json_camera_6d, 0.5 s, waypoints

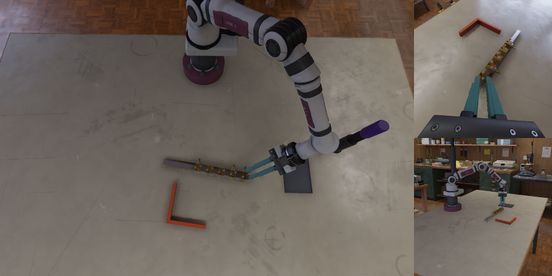R 149 116 721, -65 44 62, -36 -90 25, 13. Camera 781, 1 -30 -95
{"arm": {"position": [0.149, 0.116, 0.721], "rotation": [-0.667, 0.063, -0.743, -0.364, -0.897, 0.251], "gripper": 0.013}}

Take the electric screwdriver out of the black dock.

{"arm": {"position": [0.209, 0.057, 0.699], "rotation": [-0.525, 0.209, -0.825, -0.660, -0.712, 0.240], "gripper": 0.050}}
